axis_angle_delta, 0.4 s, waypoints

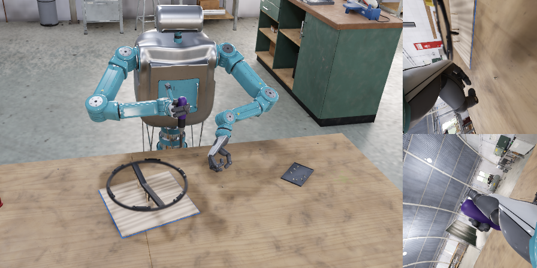R 577 -27 368, 52 75 40, 82 -57 0, 0, tips 65 96 78, 21 30 78, 5 27 64. L 623 102 85, 68 33 -66, -33 93 13, 3, tips 17 -34 107, 18 -61 108, 7 -43 75. Base. Camera 1921 -369 1093, -82 23 -52, 24 97 5

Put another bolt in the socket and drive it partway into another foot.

right position: 0.0 0.0 0.1; rotation: -0.26 0.97 0.00 0.5; thumb: -0.1 -0.1 0.2; index: 0.1 0.1 -1.2; middle: 0.1 0.6 -0.7
left position: 0.8 0.1 -1.6; rotation: -0.42 0.90 -0.10 18.7; gripper: 0.3; thumb: 0.0 0.1 0.0; index: 0.0 0.0 0.0; middle: 0.0 0.0 0.0
base: 0.0 0.0 0.0
